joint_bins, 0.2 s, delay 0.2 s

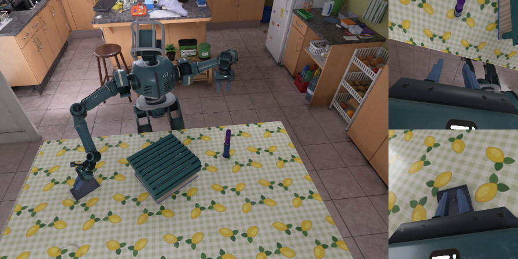R joints 78 63 -104 75 -140 66 103, 531 -593 50, 28 -67 -69, -92 -39 0, 20. L joints 136 63 -103 96 -65 116 26, 388 352 404, 0 0 -100, -18 -98 0, 46. Torso joints 347. Base. Camera 1523 -181 1283, -69 21 -70, 31 95 -2

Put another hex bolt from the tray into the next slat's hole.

126 127 128 128 127 127 130 46 128 128 128 128 128 128 128 106 128 128 128 128
